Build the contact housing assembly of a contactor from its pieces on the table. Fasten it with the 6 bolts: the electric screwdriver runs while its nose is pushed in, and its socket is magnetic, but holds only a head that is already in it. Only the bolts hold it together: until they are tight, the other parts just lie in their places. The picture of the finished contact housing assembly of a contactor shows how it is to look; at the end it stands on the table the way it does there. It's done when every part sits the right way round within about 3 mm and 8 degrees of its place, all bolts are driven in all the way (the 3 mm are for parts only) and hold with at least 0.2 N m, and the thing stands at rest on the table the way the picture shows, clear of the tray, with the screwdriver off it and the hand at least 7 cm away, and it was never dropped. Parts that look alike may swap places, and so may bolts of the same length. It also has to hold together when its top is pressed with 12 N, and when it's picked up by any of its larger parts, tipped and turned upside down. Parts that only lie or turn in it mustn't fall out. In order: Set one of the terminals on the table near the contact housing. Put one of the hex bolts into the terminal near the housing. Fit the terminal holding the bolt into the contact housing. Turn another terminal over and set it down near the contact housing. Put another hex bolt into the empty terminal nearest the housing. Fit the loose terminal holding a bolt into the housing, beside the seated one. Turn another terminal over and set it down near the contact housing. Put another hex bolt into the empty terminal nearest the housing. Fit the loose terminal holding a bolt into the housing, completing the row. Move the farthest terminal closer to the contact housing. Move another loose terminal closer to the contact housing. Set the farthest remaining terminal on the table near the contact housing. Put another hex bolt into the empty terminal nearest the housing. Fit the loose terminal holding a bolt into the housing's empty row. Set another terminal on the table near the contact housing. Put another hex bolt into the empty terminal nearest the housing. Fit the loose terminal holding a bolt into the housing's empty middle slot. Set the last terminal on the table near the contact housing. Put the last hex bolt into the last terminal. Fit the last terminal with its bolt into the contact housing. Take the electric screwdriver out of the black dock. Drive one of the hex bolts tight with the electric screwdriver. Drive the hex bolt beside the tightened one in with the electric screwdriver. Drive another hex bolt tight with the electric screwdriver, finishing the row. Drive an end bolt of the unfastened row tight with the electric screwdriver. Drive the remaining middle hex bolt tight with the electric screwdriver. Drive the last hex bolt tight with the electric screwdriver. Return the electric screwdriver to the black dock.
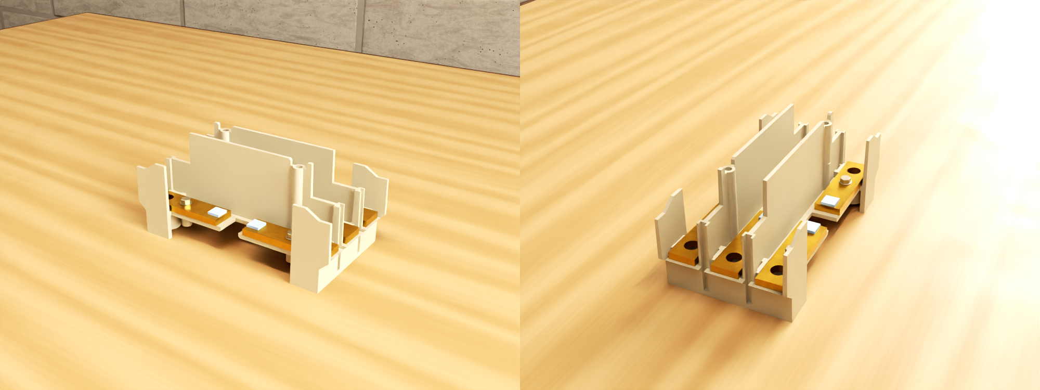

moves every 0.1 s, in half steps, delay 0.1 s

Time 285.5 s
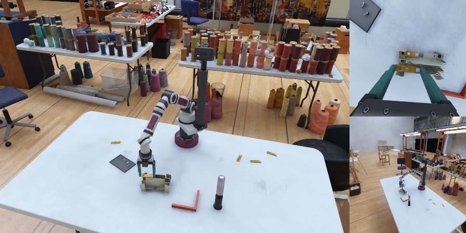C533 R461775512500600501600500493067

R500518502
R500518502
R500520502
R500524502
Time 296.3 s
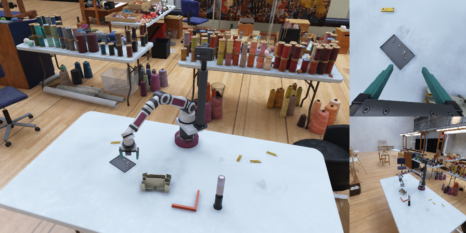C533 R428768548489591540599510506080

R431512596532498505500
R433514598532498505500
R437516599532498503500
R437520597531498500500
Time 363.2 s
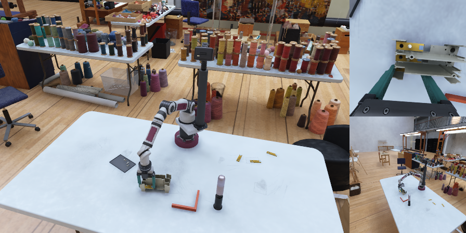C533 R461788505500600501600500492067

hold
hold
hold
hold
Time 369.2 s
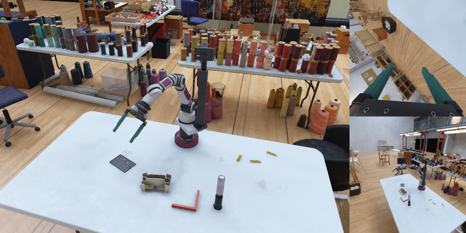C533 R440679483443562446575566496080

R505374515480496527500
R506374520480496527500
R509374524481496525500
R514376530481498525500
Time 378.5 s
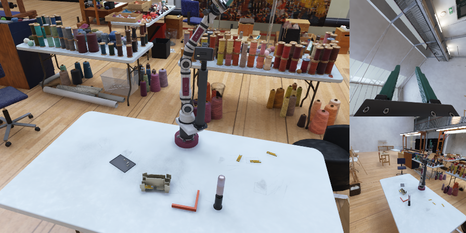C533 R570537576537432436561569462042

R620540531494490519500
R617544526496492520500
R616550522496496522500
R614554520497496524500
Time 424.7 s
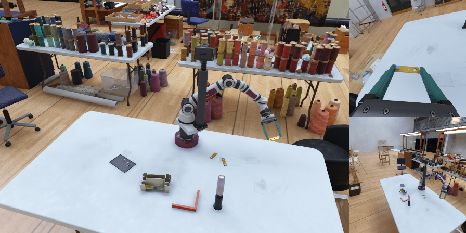C533 R655747571523557421409540503067

R553388521509492467500
R547384522509492467500
R542382523509492467500
R536378524509492467500
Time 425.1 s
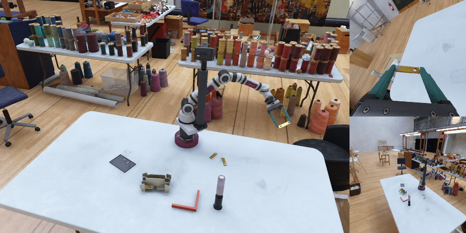C533 R665724576540555426420561502067

R527378526507492467500
R519378526507492467500
R514378523506492469500
R512378521506492469500
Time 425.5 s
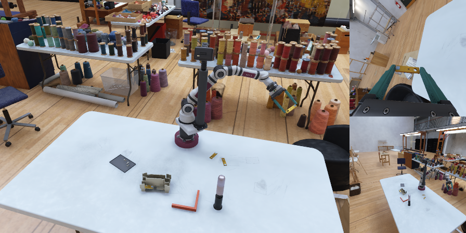C533 R671699582556548432436577502067

R508378522506492469500
R501380523506492469500
R498376520506492471500
R494374517506492469500
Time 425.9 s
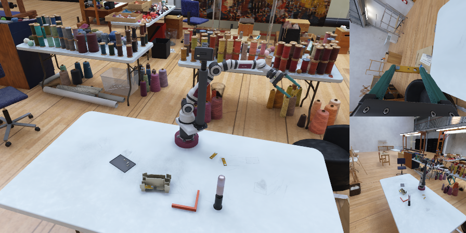C533 R672670587570537438456590504067

R489374514506492469500
R485376513505490468500
R479378512505492468500
R473378513505492468500
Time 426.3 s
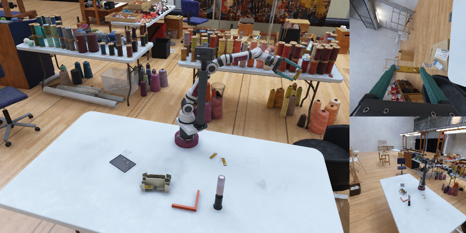C533 R670648589579525444474596505067

R465376513505492468500
R458376514505492468500
R452378513505492468500
R449384510504492470500
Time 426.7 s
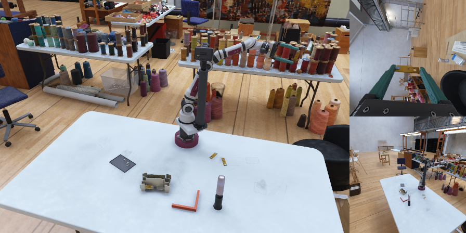C533 R662622592586509449495599509067

R447386509504492470500
R442388506502492470500
R436392505502492470500
R428398502502494472500
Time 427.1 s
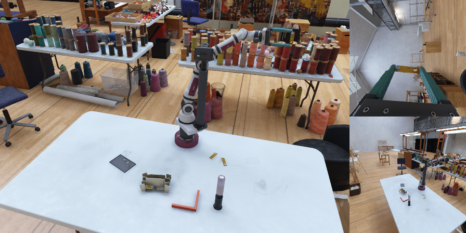C533 R649596594588490455518598512067

R421404498503498474500
R414406492503500474500
R410408490503500476500
R409412487501500476500
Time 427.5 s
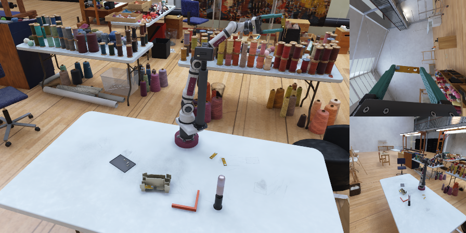C533 R634579593586477455533593514067

R407422485501502476500
R406430481502504478500
R402434478502504478500
R397436475502506478500
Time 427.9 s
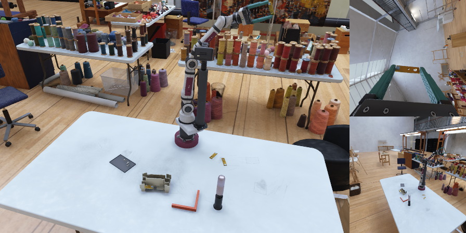C533 R615563590581464454547587516067

R396442470504508478500
R395450462504510478500
R396458452504514480500
R398468438506520483500
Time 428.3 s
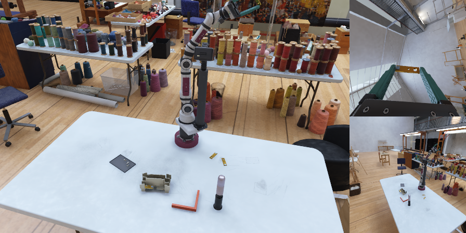C533 R590550582571453448562577514067

R409482426509528486500
R417494418511534488500
R422504412512536490500
R419510410512538492500
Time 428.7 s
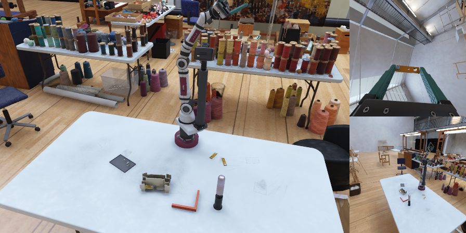C533 R574548568557450434570571506067

R413510415512540492500
R411508427512538490500
R416508440510534490500
R430506453507528493500
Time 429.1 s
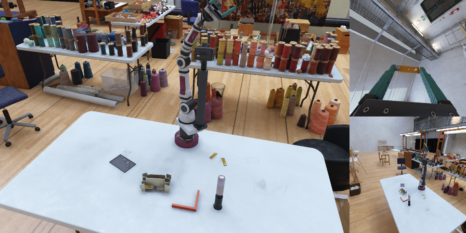C533 R554550551533453418574566492067

R454506468505520495500
R475504483
R491502492500504498500
R498500498500502500500
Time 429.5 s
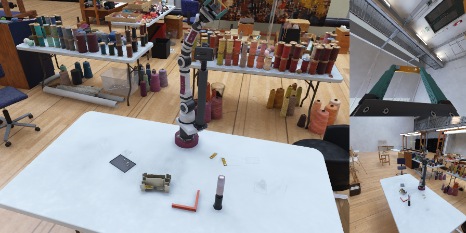C533 R547550547524454414575565486067

R500500498
hold
hold
hold
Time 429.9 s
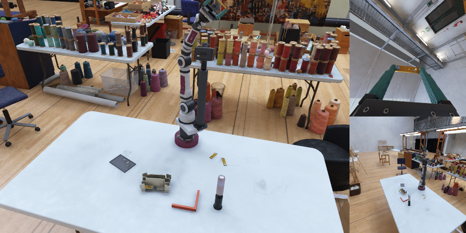C533 R547550547524454414575565486067

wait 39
R498500500
R493502496500502498500
R477502491501508496500
R451502480503518495500
R422504472506526493500
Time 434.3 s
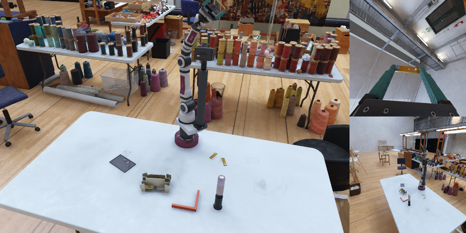C533 R545551546521454414575564485067

R400504471504532489500
R384504478503538486500
R376504487503540486500
R375506493503540484500
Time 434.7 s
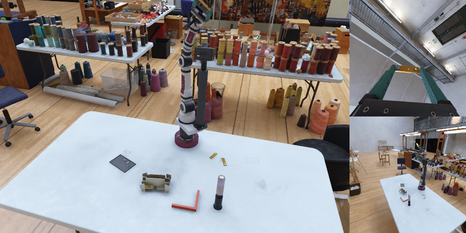C533 R527551541501456410575560471067

R374510498503540484500
R376516495503538486500
R385524482507536487500
R395536464511532488500
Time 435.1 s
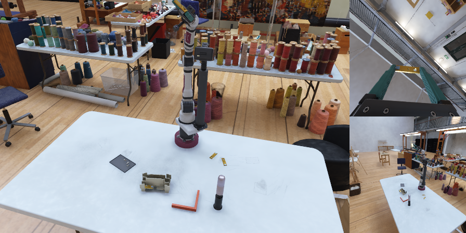C533 R502553540474458413570554453067

R407552444515526489500
R418564430517520489500
R428572422518516490500
R437576422520512490500
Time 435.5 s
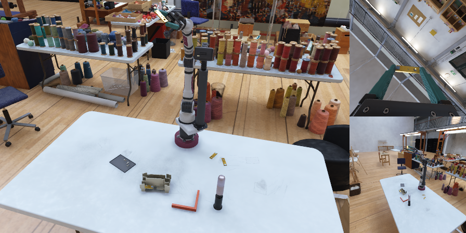C533 R482563530455469416565553446067

R443580421520510490500
R447582422520508490500
R448584424520506490500
R449590430521506488500
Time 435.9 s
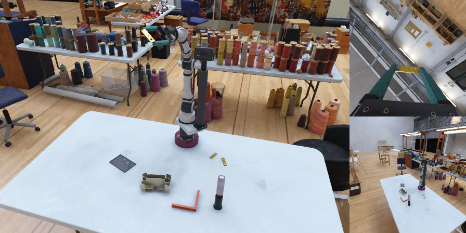C533 R470579514448484416565556449067

R449598439522508484500
R449604449522508480500
R447608459521508476500
R448612465520508471500
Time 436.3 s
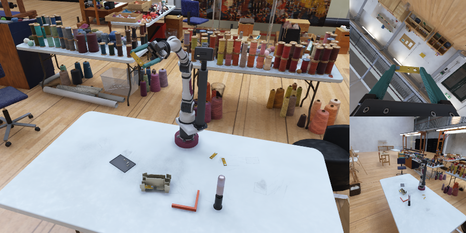C533 R458602500443505418570556455067

R451614470520510471500
R454612476522510472500
R455614482523512470500
R456616487521512468500
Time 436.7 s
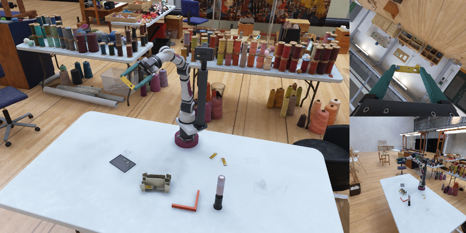C533 R448626494441528424577547457067

R458618493521512468500
R462622498521512468500
R464626505521514468500
R467626510519516467500
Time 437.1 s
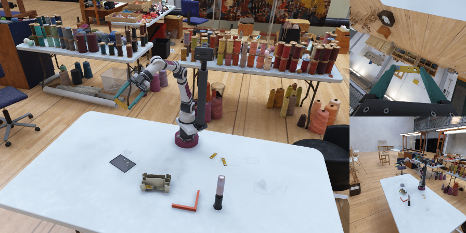C533 R440651493444552435583535456067

R472626515519516467500
R476624519521516466500
R477622522521516466500
R481622525522518464500
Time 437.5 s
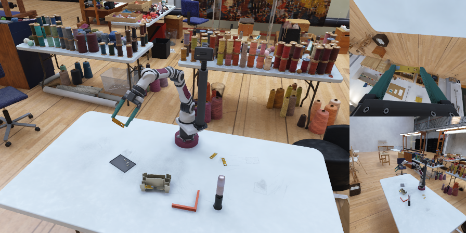C533 R435674496451570448584523451067

R487618532520520463500
R494616540520520461500
R499618543521520459500
R505620546521522459500
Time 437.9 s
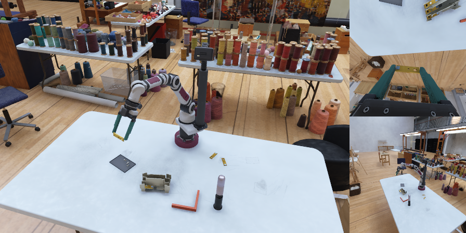C533 R432699503466587464581508442067

R508618549523524460500
R514614552523526456500
R521612555522528453500
R527608559522528451500
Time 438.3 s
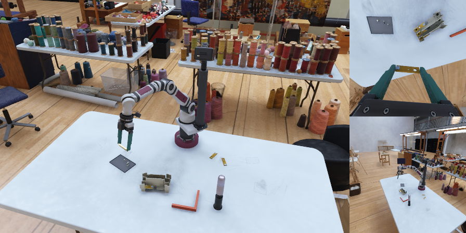C533 R434723513489598482571495430067

R533602560523530450500
R540596563525532448500
R548588565525536446500
R554580564524536444500
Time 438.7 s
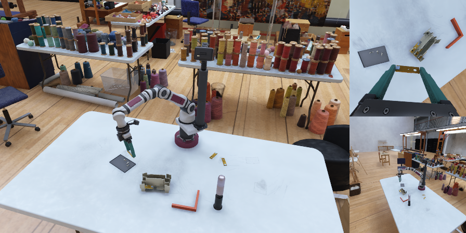C533 R441745525522597497550486415067

R557570559524538442500
R557560553524538442500
R554548546522538443500
R549540539522536445500
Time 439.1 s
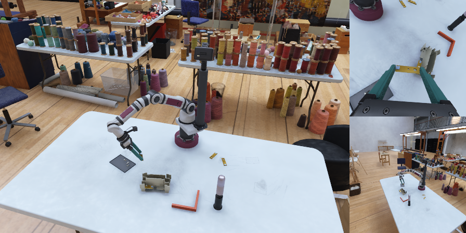C533 R453759537559581501519488403067

R541534529519534449500
R530534521515528456500
R518540512510518471500
R509550508505508487500
